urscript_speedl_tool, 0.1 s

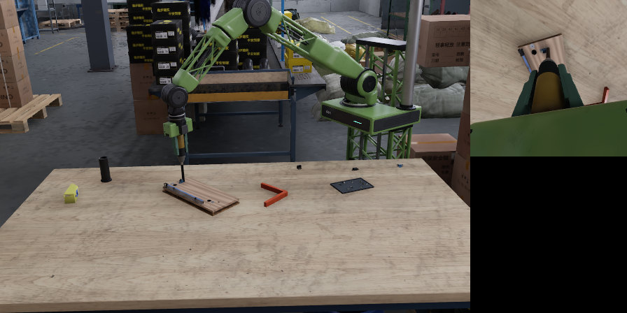R -244 694 1820, 4 100 -2, 72 -1 69, 34. Base. Camera 845, -1 37 93, 100 3 0

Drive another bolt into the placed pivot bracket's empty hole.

speedl(in_tool([0.000, 0.000, 0.000, 0.00, 0.00, 0.00]), a=5)
rq_move(198)
set_base([0.000, 0.000, 0.00])
